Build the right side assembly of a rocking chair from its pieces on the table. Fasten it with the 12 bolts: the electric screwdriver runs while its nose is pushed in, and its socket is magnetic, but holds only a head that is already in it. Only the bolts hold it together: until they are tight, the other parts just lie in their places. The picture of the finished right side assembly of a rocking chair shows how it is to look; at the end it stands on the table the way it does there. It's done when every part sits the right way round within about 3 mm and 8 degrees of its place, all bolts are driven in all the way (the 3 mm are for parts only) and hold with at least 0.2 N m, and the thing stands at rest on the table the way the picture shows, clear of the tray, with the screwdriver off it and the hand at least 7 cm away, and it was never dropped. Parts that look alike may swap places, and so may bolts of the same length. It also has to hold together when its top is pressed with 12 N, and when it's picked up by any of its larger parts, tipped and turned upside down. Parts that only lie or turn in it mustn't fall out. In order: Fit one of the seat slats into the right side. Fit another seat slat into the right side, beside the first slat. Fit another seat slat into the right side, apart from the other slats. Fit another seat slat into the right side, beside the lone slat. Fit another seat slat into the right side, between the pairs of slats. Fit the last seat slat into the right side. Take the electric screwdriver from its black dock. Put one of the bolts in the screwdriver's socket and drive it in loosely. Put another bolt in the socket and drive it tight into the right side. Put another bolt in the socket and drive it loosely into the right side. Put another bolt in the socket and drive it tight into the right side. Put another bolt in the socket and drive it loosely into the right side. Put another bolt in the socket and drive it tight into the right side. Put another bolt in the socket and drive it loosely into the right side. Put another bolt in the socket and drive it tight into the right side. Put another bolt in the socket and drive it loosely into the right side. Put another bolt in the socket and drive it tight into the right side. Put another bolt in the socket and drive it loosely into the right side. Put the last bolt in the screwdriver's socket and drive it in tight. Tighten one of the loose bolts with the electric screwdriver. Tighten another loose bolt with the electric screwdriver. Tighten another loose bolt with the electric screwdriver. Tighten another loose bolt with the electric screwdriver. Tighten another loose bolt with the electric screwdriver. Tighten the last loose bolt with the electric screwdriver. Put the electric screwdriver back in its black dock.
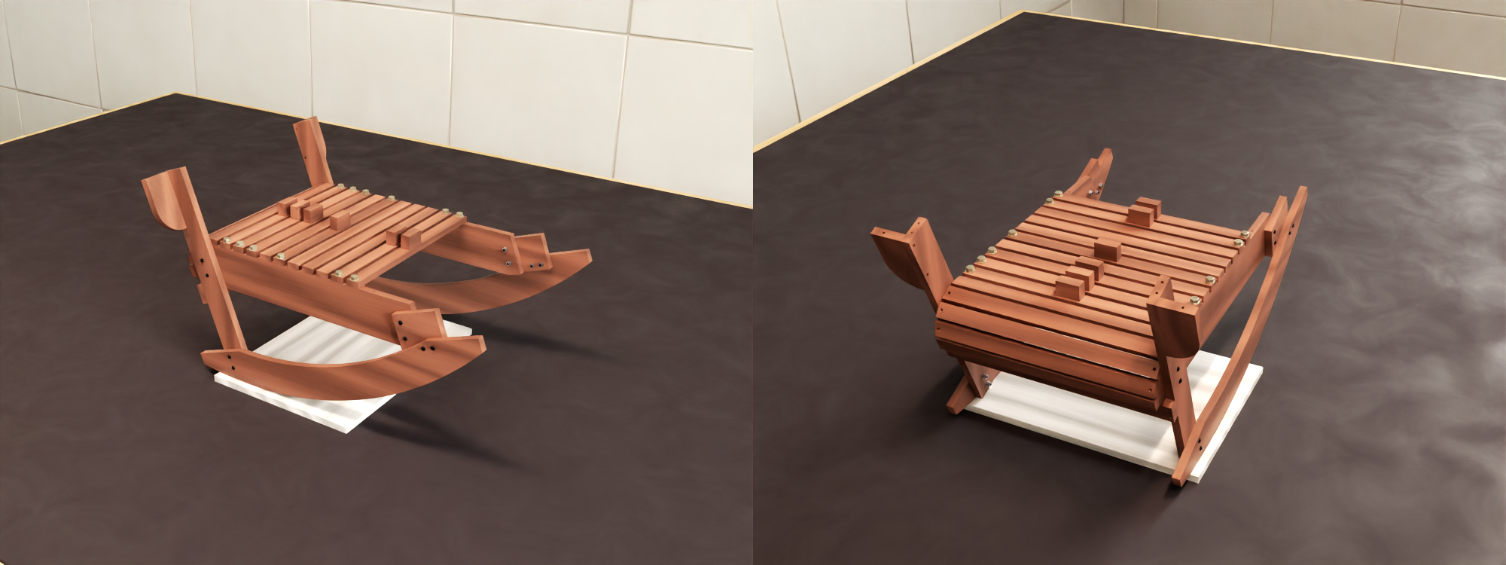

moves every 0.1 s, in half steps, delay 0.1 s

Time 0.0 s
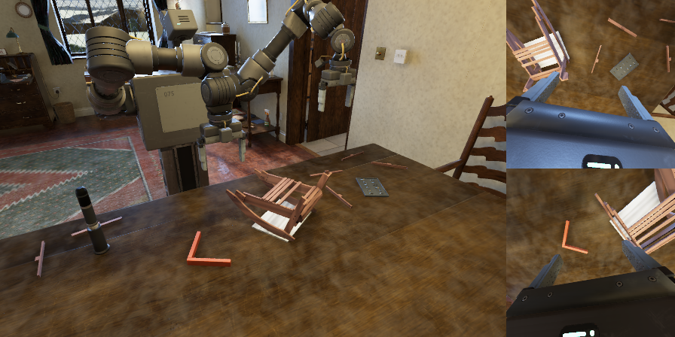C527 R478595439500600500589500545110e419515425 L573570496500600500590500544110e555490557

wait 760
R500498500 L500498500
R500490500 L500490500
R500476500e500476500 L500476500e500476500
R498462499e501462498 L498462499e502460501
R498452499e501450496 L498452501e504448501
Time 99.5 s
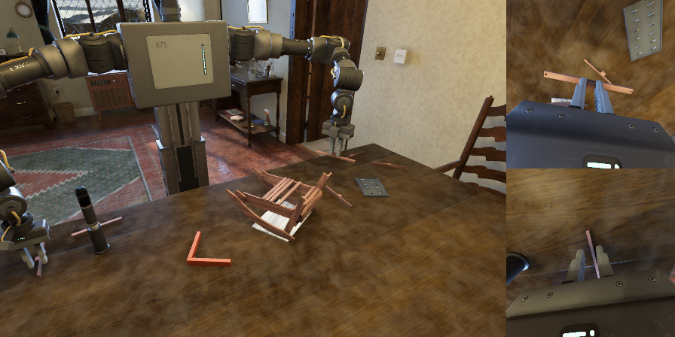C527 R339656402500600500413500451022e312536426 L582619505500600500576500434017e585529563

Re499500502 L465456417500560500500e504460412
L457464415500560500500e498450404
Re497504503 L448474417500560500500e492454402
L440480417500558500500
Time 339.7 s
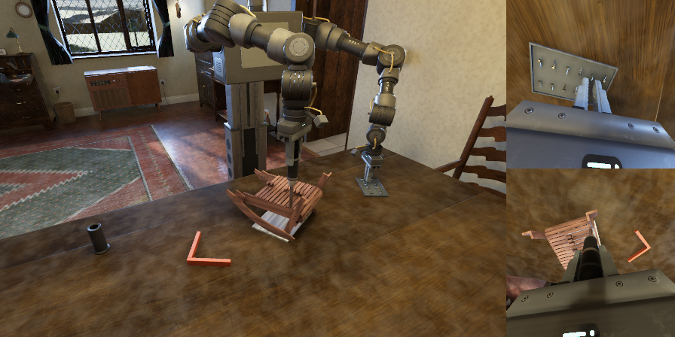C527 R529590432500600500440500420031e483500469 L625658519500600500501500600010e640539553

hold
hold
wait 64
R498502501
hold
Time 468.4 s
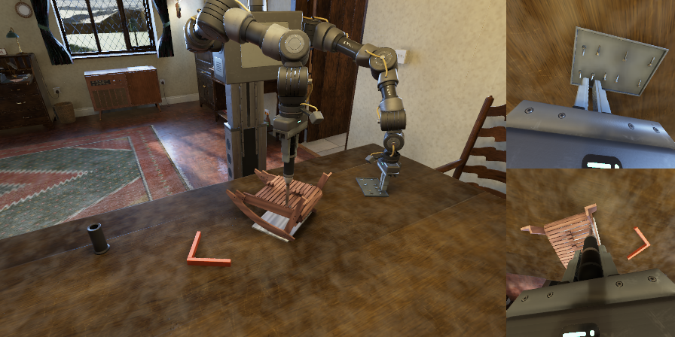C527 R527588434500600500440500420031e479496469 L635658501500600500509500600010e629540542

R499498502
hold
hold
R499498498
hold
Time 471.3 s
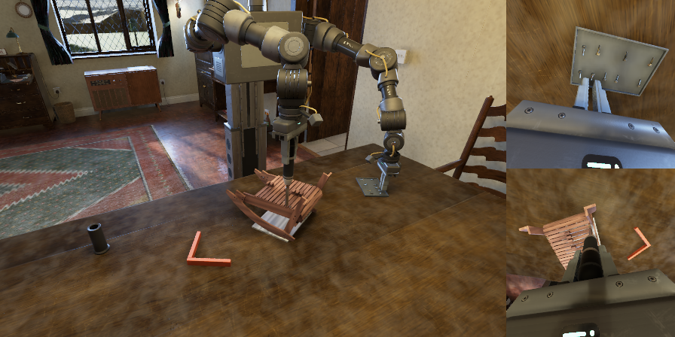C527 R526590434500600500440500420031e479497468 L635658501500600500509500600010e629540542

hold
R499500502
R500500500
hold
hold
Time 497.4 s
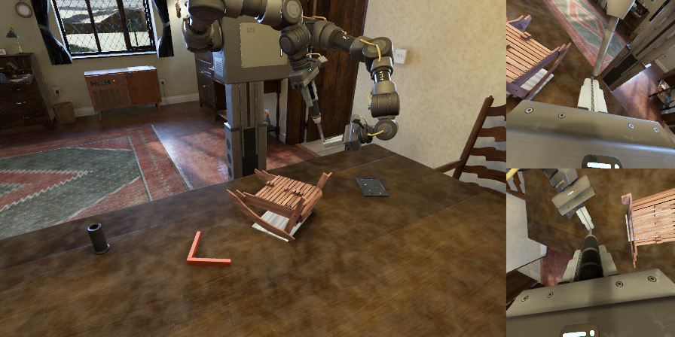C527 R553564494535593510445529421031e472484469 L568605498418541539531475592002e618530530

L495496505
L498494501
L500494500
L500496500
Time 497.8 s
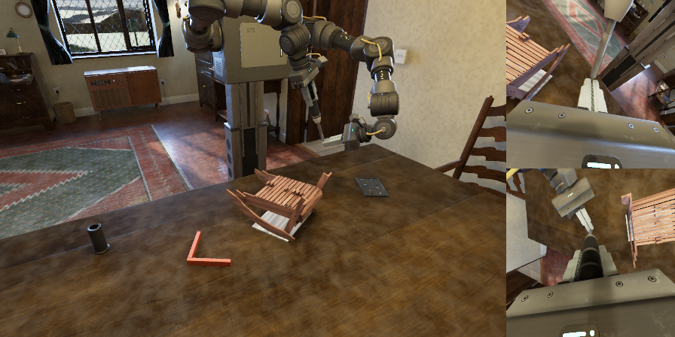C527 R553564494535593510445529421031e472484469 L567604499418541540531475591002e619530530

L498496499
L498498501496492499500
L498498501492478498500
L499498502488466497500
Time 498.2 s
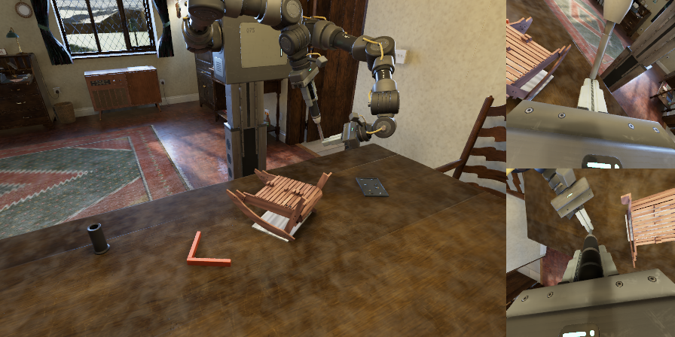C527 R553564494535593510445529421031e472483470 L567604499417542536528476593002e620530531

L502498501486462498500
L502496501484462498500
L500498500485462496500
L498498499485460496500
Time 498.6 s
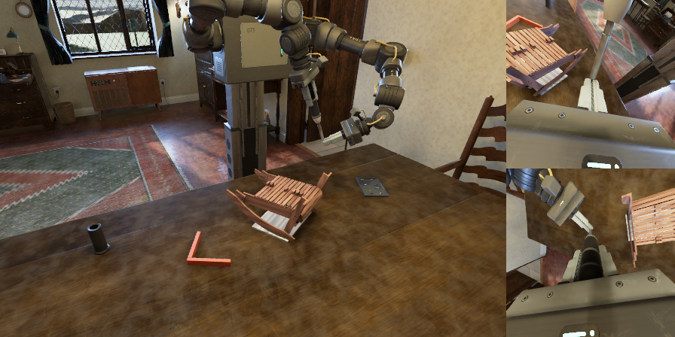C527 R553564494534593510445529421031e472483469 L567604499412547509502485599002e637535548

L499498498486460498500
L501498498486460498500
L500498500485462496500
L500498500485462496500
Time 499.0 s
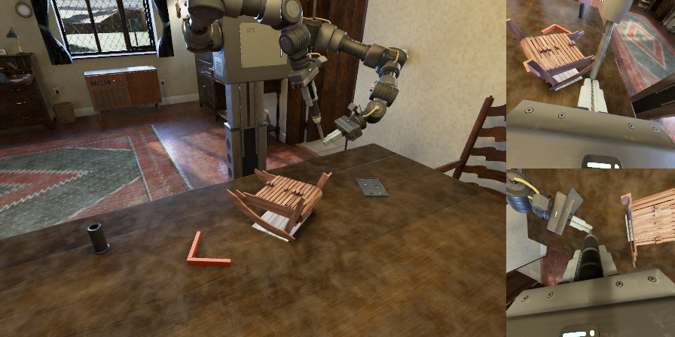C527 R553564494535593510445529421031e471483469 L567604499415548479474495596002e647542566

R499498502500500500500 L498498499485462496500
L498498499486462498500
L500498500486462498500
L502500501487462496500
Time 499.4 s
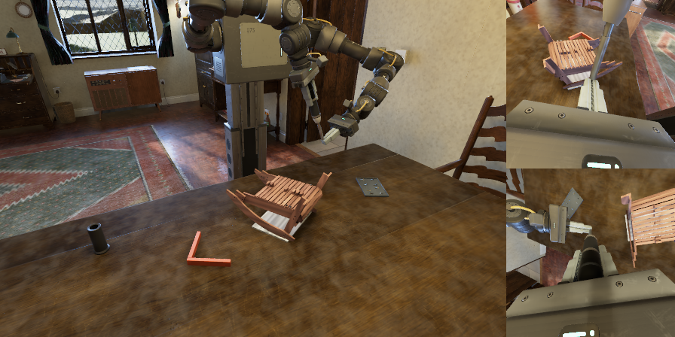C527 R553564494534593510445529421031e472483470 L567603499426547452449506586002e651547580

L500500500485462496500
L500500500485462496500
L498500499485462496500
L500500500488470497500
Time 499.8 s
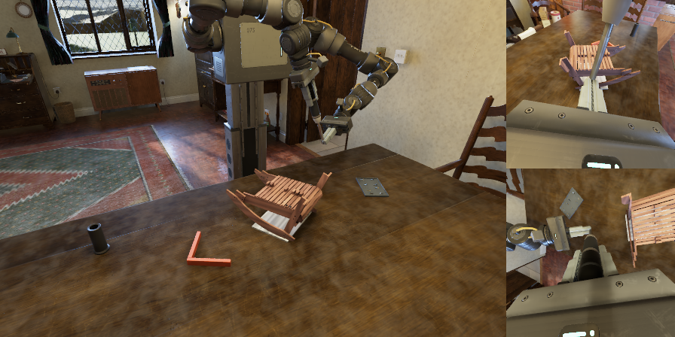C527 R553564494534593510445529421031e472483470 L567603499443543429428516567001e650555589

L500500500494484498500
hold
hold
L498500499
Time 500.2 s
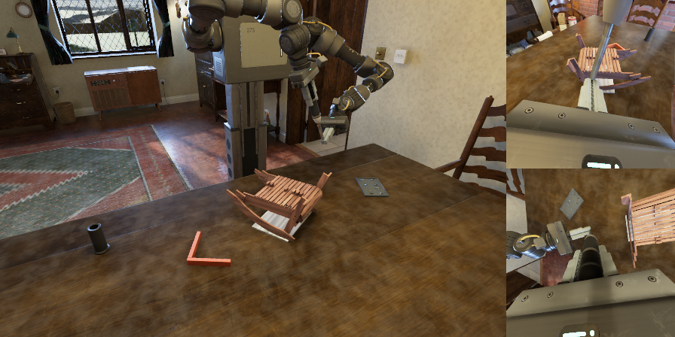C527 R553564494535593510445529421031e472483470 L567603498452540422421519559002e648560593

hold
R499498502
hold
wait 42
L498500499500500500514
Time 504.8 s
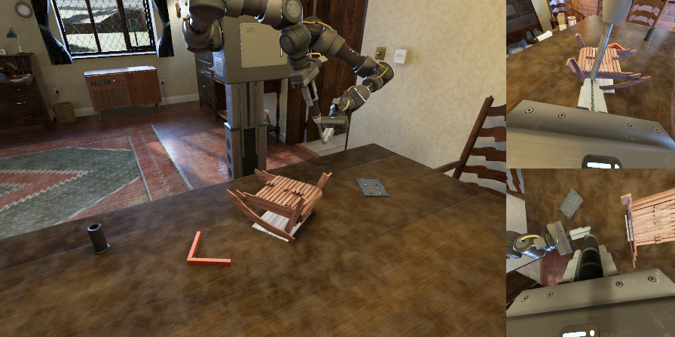C527 R553564494534593510445528421031e472483470 L567603498452541422422519559002e648560592

L498500499500500500508
hold
hold
hold
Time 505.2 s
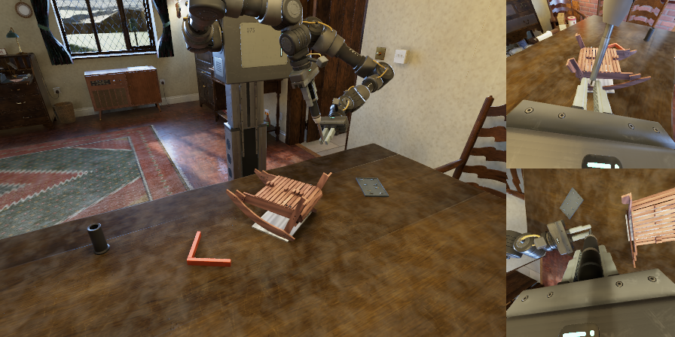C527 R553564494534593510445529421031e472483470 L567603498452541422422519559009e648560592

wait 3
L501498502
L510498515
R498496499 L522500527503498503500
R496490493499500502500 L538512534516492509500
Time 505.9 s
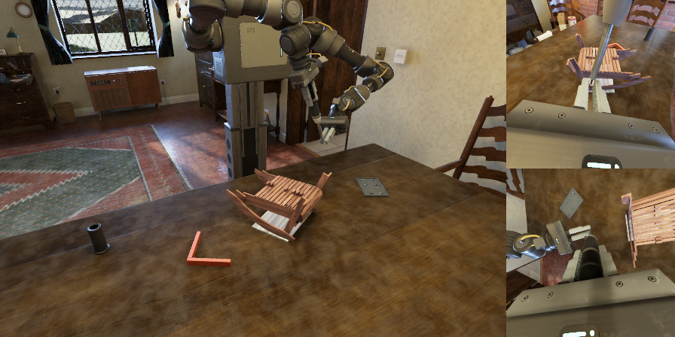C527 R553564494534593510445529421031e472483470 L568603499452541422422519559010e649560593

R493486481498500506500 L552526531531484517500
R490494456496500515500 L559538521545474523500
R488506430491500524500 L561544513556468528500e520460489
R489516414489500532500 L562546507560462529500
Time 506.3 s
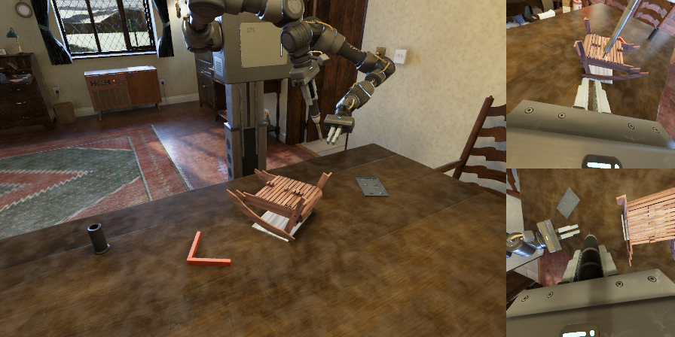C527 R552562490529595509444525421031e473481471 L577608505455550426415500552010e652554599

R489520412489500532500 L562546507559458527500
R491526427489500530500 L564544510558452524500
R491534443491500526500 L563544512556450522500
R494544463494500515500 L561544511555448520500
